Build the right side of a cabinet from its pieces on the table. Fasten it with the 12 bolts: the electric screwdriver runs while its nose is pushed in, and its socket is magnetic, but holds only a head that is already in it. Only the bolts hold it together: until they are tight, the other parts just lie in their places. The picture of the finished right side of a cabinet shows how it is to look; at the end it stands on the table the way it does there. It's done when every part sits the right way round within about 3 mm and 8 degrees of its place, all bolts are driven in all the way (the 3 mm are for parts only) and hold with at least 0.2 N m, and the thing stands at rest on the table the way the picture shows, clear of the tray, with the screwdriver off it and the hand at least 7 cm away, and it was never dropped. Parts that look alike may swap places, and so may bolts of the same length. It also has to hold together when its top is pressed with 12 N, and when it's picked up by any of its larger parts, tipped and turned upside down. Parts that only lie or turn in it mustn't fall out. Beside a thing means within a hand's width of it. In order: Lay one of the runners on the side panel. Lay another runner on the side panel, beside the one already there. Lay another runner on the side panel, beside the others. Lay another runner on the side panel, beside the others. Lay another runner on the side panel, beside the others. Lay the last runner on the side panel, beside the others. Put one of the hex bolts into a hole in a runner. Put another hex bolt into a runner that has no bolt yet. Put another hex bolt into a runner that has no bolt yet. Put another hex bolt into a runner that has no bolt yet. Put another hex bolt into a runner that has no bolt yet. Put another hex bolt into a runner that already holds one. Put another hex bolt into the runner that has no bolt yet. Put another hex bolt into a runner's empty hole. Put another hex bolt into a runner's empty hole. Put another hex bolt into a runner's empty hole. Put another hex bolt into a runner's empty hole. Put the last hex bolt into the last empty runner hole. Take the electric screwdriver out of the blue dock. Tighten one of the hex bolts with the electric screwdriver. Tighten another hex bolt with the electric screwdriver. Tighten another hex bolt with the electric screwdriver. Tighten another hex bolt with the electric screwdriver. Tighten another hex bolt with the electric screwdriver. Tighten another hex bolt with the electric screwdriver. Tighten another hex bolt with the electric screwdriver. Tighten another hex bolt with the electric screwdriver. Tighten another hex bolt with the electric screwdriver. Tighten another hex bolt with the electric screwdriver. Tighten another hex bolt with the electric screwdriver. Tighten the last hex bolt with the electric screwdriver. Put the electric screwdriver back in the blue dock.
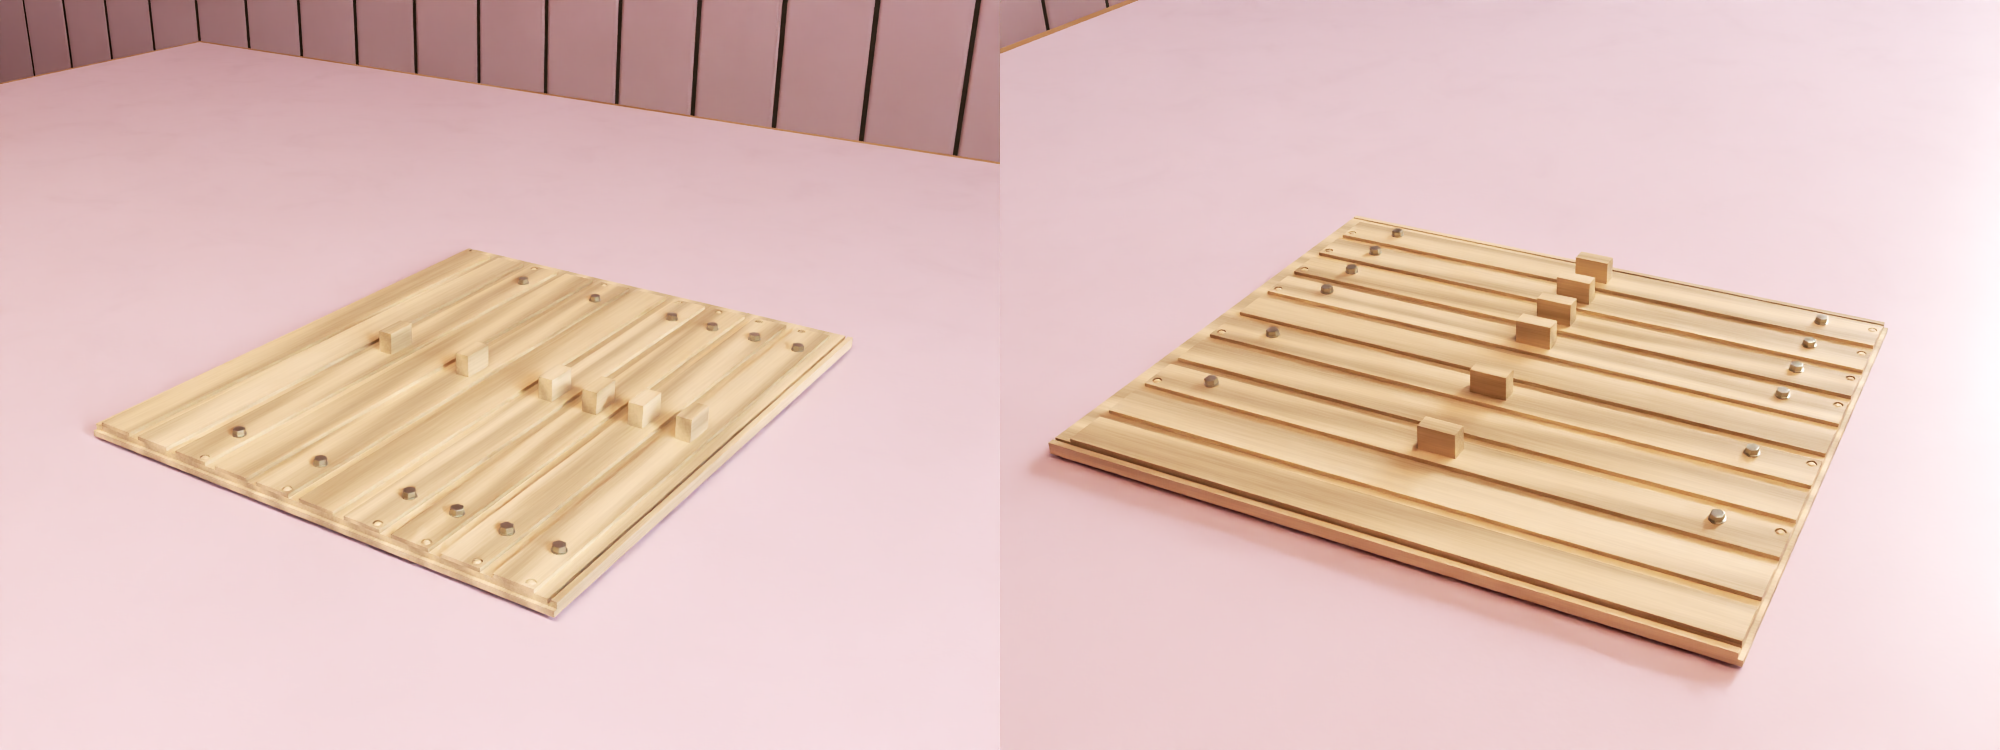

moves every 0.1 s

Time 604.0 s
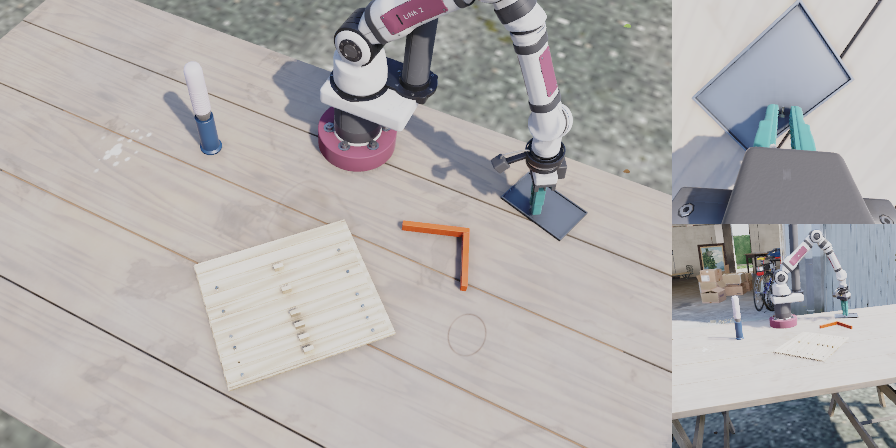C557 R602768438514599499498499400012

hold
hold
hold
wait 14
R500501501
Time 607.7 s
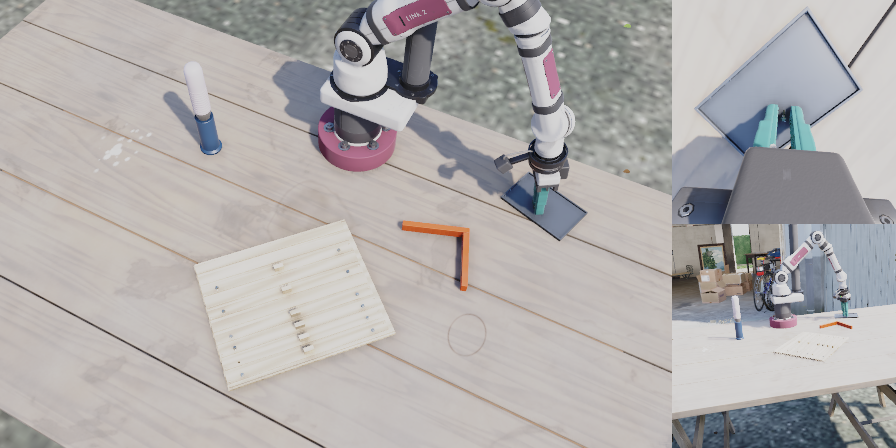C557 R604771440514599499498499400012

hold
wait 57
R499500500
R497499500500501500500
R495497500500502500500
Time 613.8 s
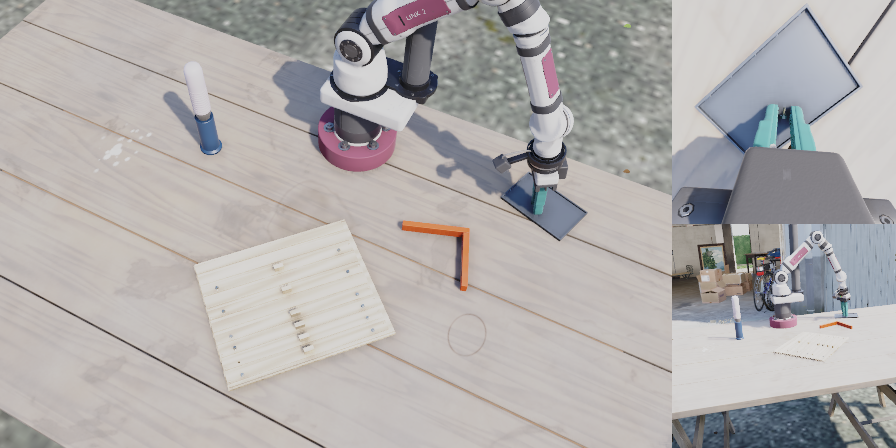C557 R604770440514599499497499400012

R494497500500503500500
R494500500
R496503500
R499504500
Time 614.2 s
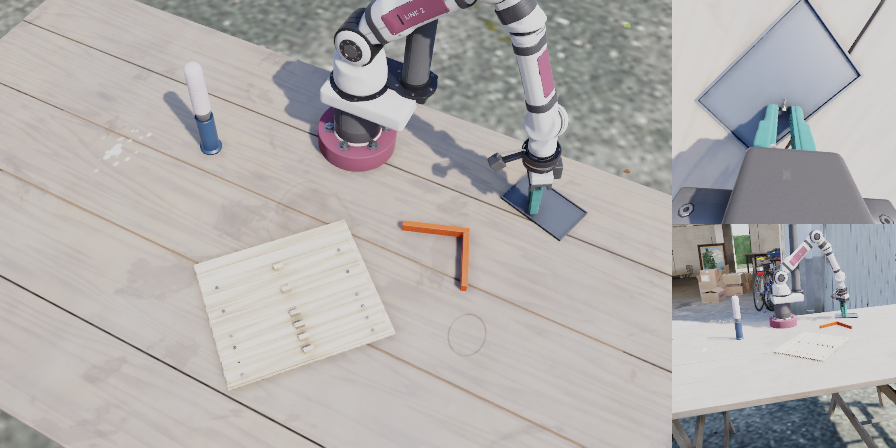C557 R601771440514599499495499400012

hold
R500501501
R500501500500501500488
hold
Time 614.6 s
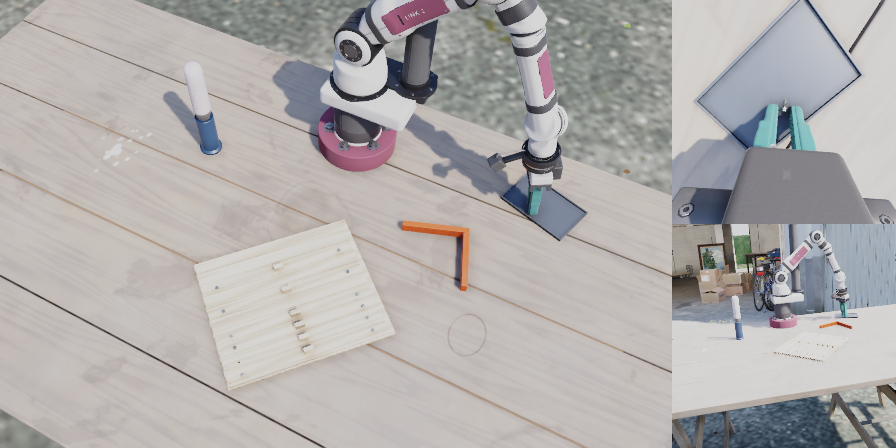C557 R601771440514599499494499400012

hold
hold
hold
hold
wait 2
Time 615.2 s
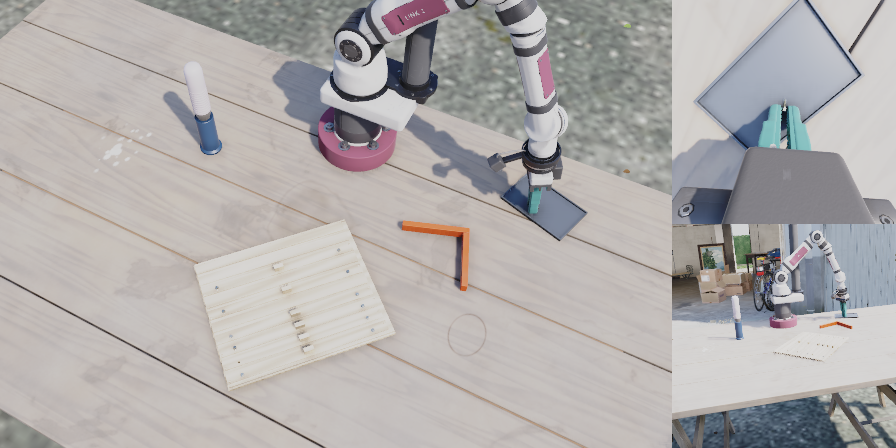C557 R602771440514599499494499400006

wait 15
R500497500
R500489500
R499483495501505499500
R497480486503514497500
